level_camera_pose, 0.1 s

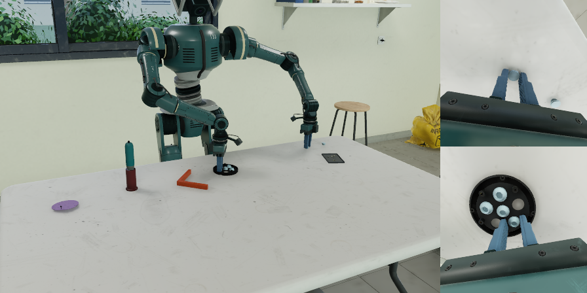R 8 711 1694, 0 100 1, -13 1 -99, 24. L 457 713 2006, -1 100 0, 57 0 82, 21. Base. Camera 1491, 0 34 94, 100 -1 0
R502678673500600501487501401024 L614678752499600500557500582021 B500500500

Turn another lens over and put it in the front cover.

L614678752500600500557500582017
